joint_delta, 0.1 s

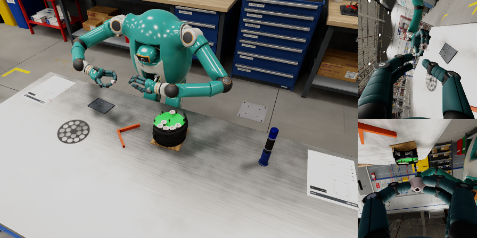R joints 27 65 -23 120 129 -50 -154, 361 -103 202, 0 96 -27, -100 2 9, 21, tips 0 -21 130, 12 17 130, -12 18 131. L joints 36 57 -30 118 -47 43 125, 372 37 244, -3 -100 -8, -27 9 -96, 18, tips 0 18 146, 12 -17 147, -12 -17 147. Torso joints 461. Base. Camera 1307 725 1007, -68 -30 -67, -40 91 -1

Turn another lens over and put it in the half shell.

R530422468504482551488485t500503499i500497498m500498498 L500501500501500500500501t500500500i500500500m500500501 B500500500
